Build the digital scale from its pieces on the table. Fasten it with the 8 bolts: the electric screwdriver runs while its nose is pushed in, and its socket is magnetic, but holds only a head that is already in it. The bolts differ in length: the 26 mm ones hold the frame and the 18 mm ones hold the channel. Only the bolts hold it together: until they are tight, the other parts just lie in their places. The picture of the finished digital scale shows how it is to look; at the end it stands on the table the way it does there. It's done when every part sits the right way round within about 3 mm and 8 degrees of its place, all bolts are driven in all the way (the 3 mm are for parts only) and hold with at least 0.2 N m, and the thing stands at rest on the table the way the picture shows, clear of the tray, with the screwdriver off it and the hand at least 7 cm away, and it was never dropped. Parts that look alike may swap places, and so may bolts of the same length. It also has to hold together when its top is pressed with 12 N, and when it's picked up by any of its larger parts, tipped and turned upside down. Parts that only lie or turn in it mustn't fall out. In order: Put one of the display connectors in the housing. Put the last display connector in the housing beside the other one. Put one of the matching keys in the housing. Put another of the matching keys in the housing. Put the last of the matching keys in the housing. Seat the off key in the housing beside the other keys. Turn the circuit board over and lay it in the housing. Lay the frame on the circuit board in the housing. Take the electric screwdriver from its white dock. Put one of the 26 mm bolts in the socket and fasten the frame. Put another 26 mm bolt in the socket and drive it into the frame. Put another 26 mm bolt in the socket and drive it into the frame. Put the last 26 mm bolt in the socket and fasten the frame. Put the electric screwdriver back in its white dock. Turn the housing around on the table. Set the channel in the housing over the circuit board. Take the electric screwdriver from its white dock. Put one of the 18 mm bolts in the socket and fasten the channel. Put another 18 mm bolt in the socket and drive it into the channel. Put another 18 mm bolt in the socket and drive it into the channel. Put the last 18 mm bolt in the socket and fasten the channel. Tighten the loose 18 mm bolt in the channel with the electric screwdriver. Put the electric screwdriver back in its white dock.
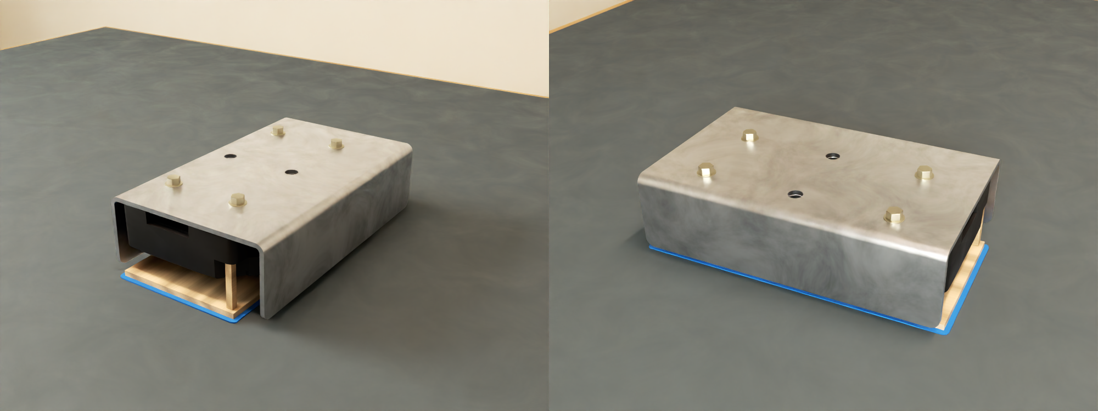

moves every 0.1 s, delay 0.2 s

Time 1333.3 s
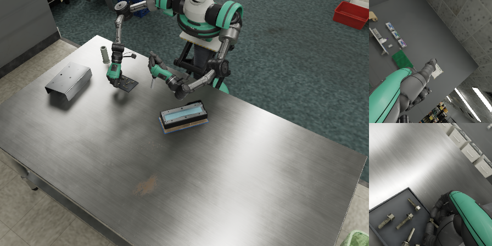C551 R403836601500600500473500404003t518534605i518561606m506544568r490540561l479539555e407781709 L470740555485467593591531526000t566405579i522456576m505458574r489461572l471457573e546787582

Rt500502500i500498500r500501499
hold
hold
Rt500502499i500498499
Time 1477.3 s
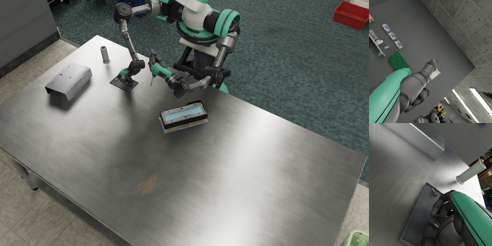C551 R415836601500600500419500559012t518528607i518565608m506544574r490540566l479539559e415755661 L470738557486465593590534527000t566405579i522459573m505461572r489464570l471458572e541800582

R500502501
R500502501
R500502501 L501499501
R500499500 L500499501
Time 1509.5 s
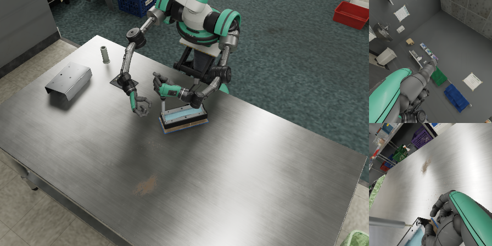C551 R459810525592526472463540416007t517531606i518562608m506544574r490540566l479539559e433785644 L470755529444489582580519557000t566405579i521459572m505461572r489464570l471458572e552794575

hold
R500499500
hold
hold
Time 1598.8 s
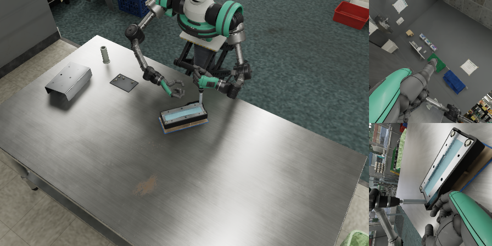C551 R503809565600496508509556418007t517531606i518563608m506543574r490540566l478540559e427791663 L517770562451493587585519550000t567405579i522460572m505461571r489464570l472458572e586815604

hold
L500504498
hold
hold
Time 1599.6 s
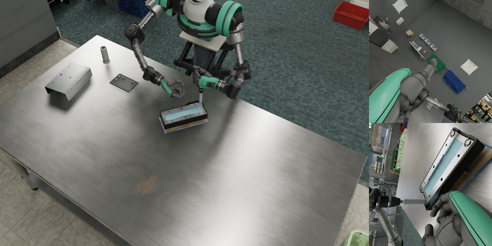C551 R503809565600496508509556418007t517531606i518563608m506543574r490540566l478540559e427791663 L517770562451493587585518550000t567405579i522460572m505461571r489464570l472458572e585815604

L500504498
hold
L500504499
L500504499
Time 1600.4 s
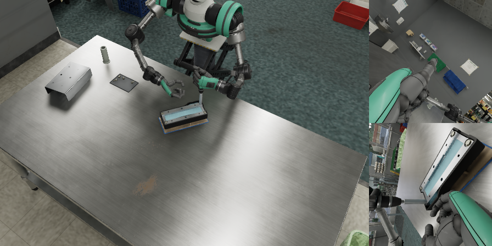C551 R503809565600496508509556418007t517531606i518563608m506543574r490540566l478540559e427791663 L517771562450493587585518550000t567406579i522460572m505461572r489463570l471458573e586815604

L500504499
hold
L500505498
L500505498502500500500
hold
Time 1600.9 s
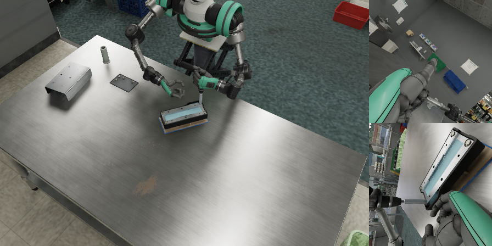C551 R503809565600496508509556418007t517531606i518563608m506543574r490540566l478540559e427791663 L517771562451494587585519550000t567406579i522460572m505461572r489464570l472458572e586815604

hold
hold
hold
Le489506504
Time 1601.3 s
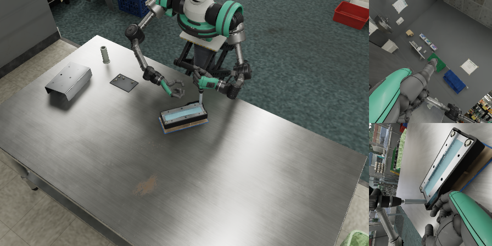C551 R503809565600496508509556418007t517531606i518563608m506543574r490540566l478540559e427791663 L517771562451494587585519550000t567406579i522460572m505461572r489464570l472458572e586815604

hold
L499502499
L499499499
L500496498
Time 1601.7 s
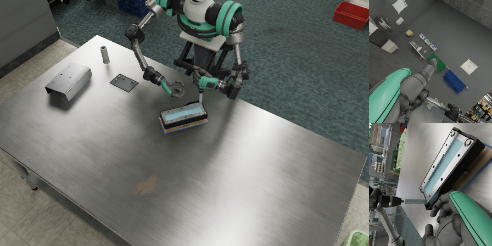C551 R503809565600495508509556418007t517531606i518563608m506543574r490540566l478540559e427792663 L517771562451494587585519550000t567406579i522460572m505461572r489464570l472458572e583817604

L500494498
L500491499
L501486501
L501483502
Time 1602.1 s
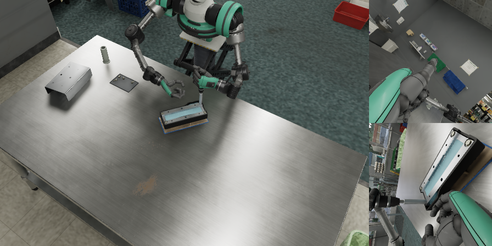C551 R503809565600495508509557418007t517531606i518563608m506543574r490540566l478540559e427792663 L517769561451492587585518550000t567405579i522460572m505461571r489464570l472458572e583816603

L501483502
L500489501
L500495500
hold
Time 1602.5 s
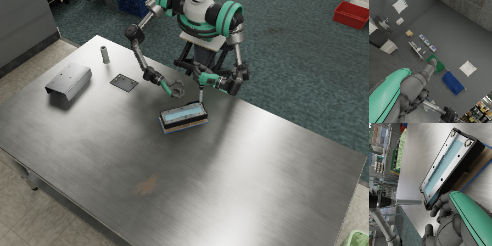C551 R503809565600496508509556418007t517531606i518563608m506543574r490540566l478540559e427791663 L517762562451492587585518550000t567405579i522460572m505461571r489464570l472458572e583814601

hold
hold
hold
hold
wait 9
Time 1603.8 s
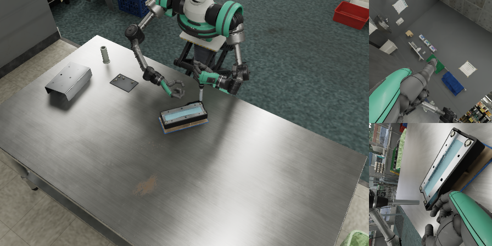C551 R503809565600495508509556418007t517531606i518563608m506543574r490540566l478540559e427792663 L517762562451492587585518550000t567405579i522460572m505461571r489464570l472458572e583814601

hold
hold
hold
hold
L500499501
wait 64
R496493502e495494502 L495495505
R489484505 L487488512499499500500
R481475509499500500500 L477481521499498500500
R475468512 L469476527500496500500
R472462512499499500500 L465473529500496500500
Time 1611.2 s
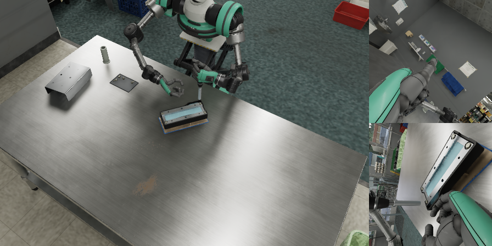C551 R500804566600496508509556418007t517531606i518563608m506543574r490540566l478540559e423788665 L513759565450492586584518551000t567405579i522460572m505461571r489464570l472458572e581815602

R471460512e483480513 L463473529500496500500
R470461513498499500500 L460474526500496500500
R469463516 L458476524500496500500
R468467521499499500500 L455479523500496500500
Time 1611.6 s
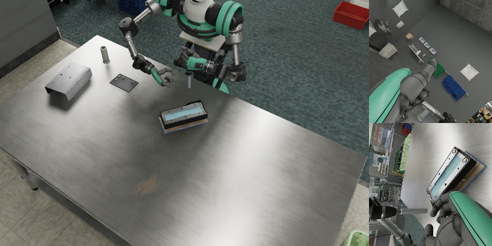C551 R487788571600496508509555417007t517531606i518563608m506543574r490540566l478540559e415780671 L497747577446491583582518555000t567405579i522460572m505461571r489464570l472458572e576815601

R466470525499499500500 L453480521499496500500
R466477529498499500500e486489529 L452481520499496499500
R467483532498499500500 L451483518500496499500
R469494536498498500500 L450485516500496500500
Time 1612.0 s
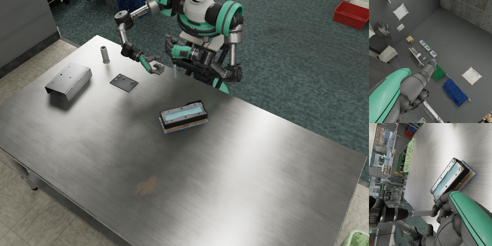C551 R473774580600496509509554416007t517531606i518563608m506543574r490540566l478540559e409775683 L477738586442491581579519558000t567405579i522460572m505461571r489464570l472458572e566811596

R471505540498498500500 L450487515500496500500
R474514541 L450487514500496499500
R477519540499499500500e497499540 L451487514500496499500e474479489
R482518533498499500500 L459489512m500499495e484478487
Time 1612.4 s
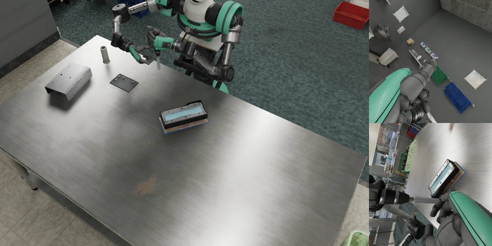C551 R459773596599497510510551415007t517531606i518563608m506543574r490540566l478540559e405775700 L455732592439491579577519562000t566405579i522460572m505461571r489464570l472458572e551805593

R489513523 L471493508500497500500e491481489
R495507512 L484495504
R499503504
R500500501500499500500
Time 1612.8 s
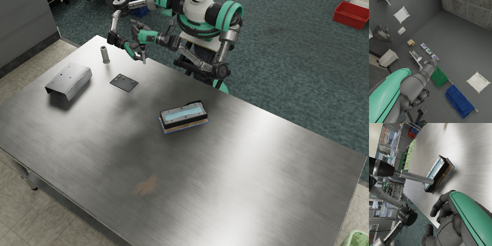C551 R452780609599497510510550414007t517531606i518563608m506543574r490540566l478540559e405774711 L439728597437491577575519564000t566405579i522460571m505462571r489464570l472458572e546798589

L500500499
hold
hold
hold
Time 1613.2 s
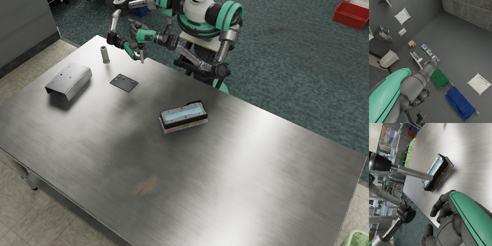C551 R452780609599497511511550414007t517531606i518563608m506543574r490540566l478540559e405774710 L438728597436491576574518565000t566405579i522460571m505462571r489464570l472458572e546798589

B499497500
B498491500
L499499502499500499500 B497484500
R498500502 L498499503 B495478499
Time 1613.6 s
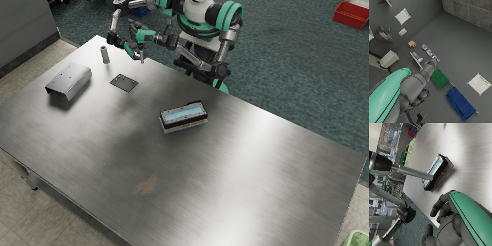C551 R451780610599498511511550414007t517531606i518563608m506543574r490540566l478540559e404774712 L437728597436490576574518565000t566405579i522460571m505462571r489464570l472458572e545798590

B494471499
B493465499
B491461499
B490456498
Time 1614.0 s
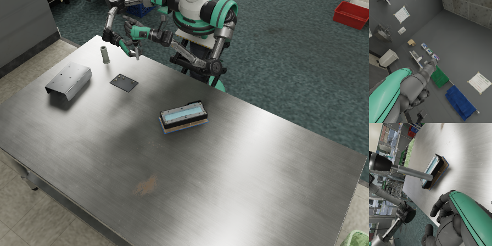C551 R442780619599497511511550414007t517531606i518563608m506543574r490540566l478540559e395774721 L428728607436491576574518564000t566405579i522460571m505462571r489464570l472458572e535798599

B490452498
B489449498
B488447498
B488445499
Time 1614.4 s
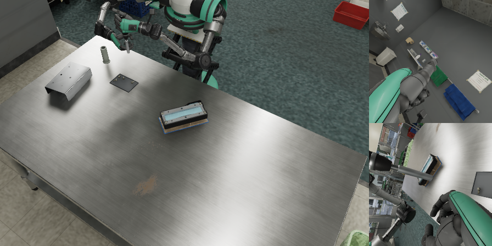C551 R426780635599497510510550414007t517531606i518563608m506543574r490540566l478540559e380774736 L412728622436491577575518564000t566405579i522460571m505462571r489464570l472458572e520798614

B489444499
B489445498
B488446498
B488448498
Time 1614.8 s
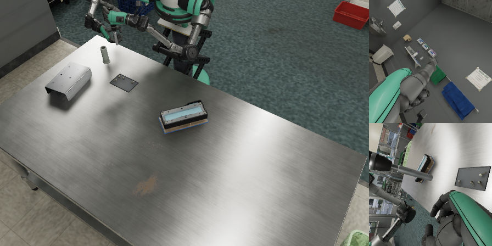C551 R408780653599497510510550414007t517531606i518563608m506543574r490540566l478540559e363774755 L394728641437491577575518564000t566405579i522460571m505462571r489464570l472458572e502798631

B490452498
B491456498
B491459499
B492464499
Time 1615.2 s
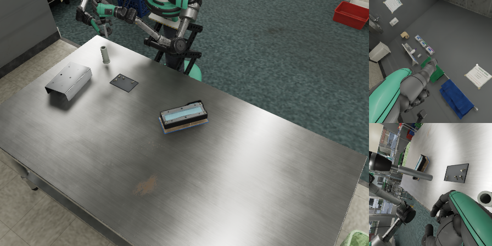C551 R392780669600497509509550414007t517531606i518563608m506543574r490540566l478540559e348774771 L378728657437491577575518563000t566405579i522460571m505462571r489464570l472458572e486798647

B494471499
B495477499
B496483500
B498490500
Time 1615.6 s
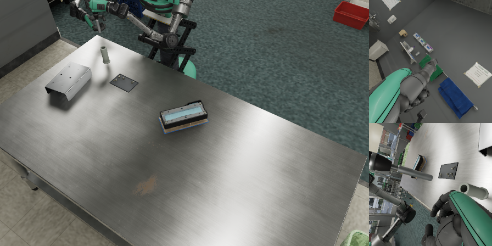C551 R383780680600497509509550414007t517531606i518563608m506543574r490540566l478540559e338774781 L368728667438491578576518563000t566405579i522460571m505462571r489464570l472458572e476798657

hold
hold
hold
hold
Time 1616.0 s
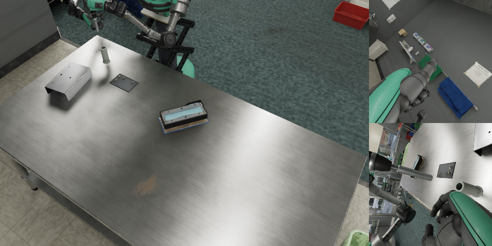C551 R381780681600497509509550414007t517531606i518563608m506543574r490540566l478540559e336774783 L367728669438491578576518563000t566405579i522460571m505462571r489464570l472458572e475798659

hold
hold
hold
hold
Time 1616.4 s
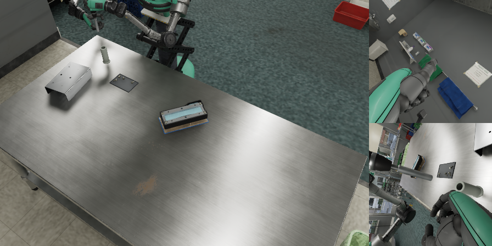C551 R381780681600497509509550414007t517531606i518563608m506543574r490540566l478540559e336774783 L367728669438491578576518563000t566405579i522460571m505462571r489464570l472458572e475798659

hold
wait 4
R501506501 L501506501
R501515501 L501515501
R500526500 L500525501
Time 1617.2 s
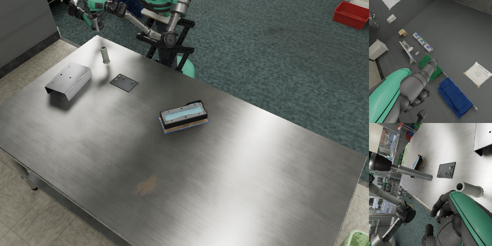C551 R381781681600497509509550414007t517531606i518563608m506543574r490540566l478540559e336774783 L367728669438491578576518563000t566405579i522460571m505462571r489464570l472458572e475798659

R500533499 L500533501
R501537499 L500537501
R501537499 L500536501
R501531500 L501529501
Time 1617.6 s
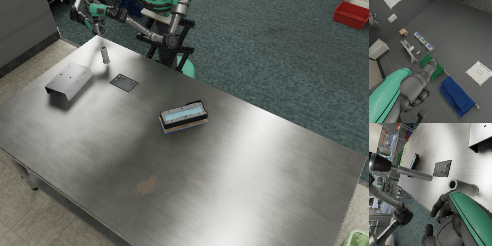C551 R381793681600497509509550414007t517531606i518563608m506543574r490540566l478540559e338779782 L367741669437491577575518563000t566405579i522460571m505462571r489464570l472458572e480806663

R500521501 L501520500
R500511502 L501510500
hold
hold
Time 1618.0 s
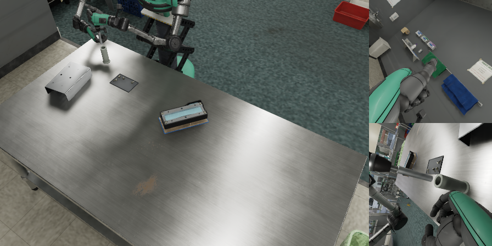C551 R381805681600497509509550414007t517531606i518563608m506543574r490540566l478540559e339783782 L367753669437491577575518563000t566405579i522460571m505462571r489464570l472458572e483811667

L500499501
hold
hold
hold
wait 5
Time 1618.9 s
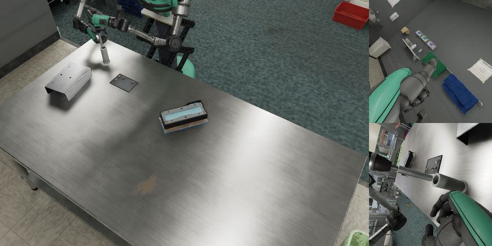C551 R381805681600497509509550414007t517531606i518563608m506543574r490540566l478540559e339783782 L367753669437491578576518563000t566405579i522460571m505462571r489464570l472458572e483811667

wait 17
L501503499
L503511498
L504519497
L503525498
L502527500
L500528501
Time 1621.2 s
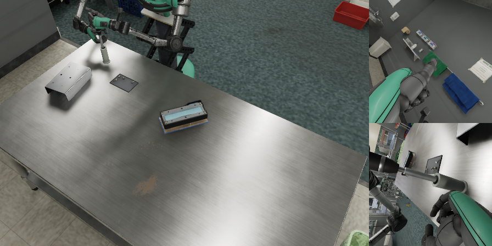C551 R381805681600497509509550414007t517531606i518563608m506543574r490540566l478540559e339783782 L368759668437491577575518563000t566405579i522460571m505462571r489464570l472458572e485814670

L500528500
L500527500
L500524500
L500519500e504504505
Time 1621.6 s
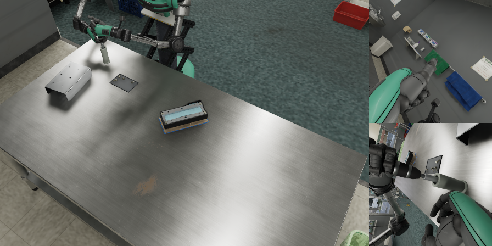C551 R381805681600497509509550414007t517531606i518563608m506543574r490540566l478540559e339783782 L368772668437491577575518563000t566405579i522460571m505462571r489464570l472458572e487819676

L500513500e505500499
L500506500
L500501500499500499500
hold
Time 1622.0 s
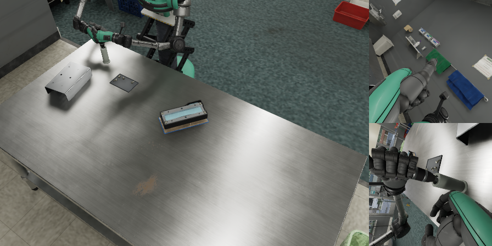C551 R381805681600497509509550414007t517531606i518563608m506543574r490540566l478540559e339783782 L368780668437491577575518563000t566405579i522460571m505462571r489464570l472458572e489820678

hold
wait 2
L500500500
L500503500
L500505501
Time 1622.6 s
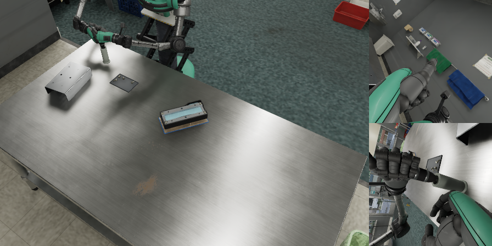C551 R381805681600497509509550414007t517531606i518563608m506543574r490540566l478540559e339783782 L368780668437492577576518563000t566405579i522460571m505462571r489464570l472458572e489819677

L501505501
L501504501
L501503500
L500504500
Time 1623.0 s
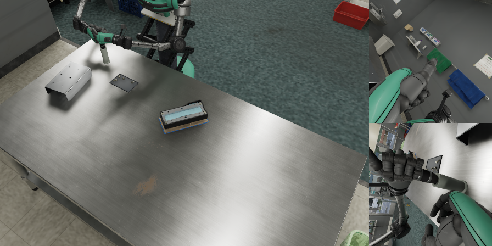C551 R381805681600497509509550414007t517531606i518563608m506543574r490540566l478540559e339783782 L368783668437492577576518563000t566405579i522460571m505462571r489464570l472458572e489820679

R500500500 L500504500
L500505499
R500500500 L500499499
hold
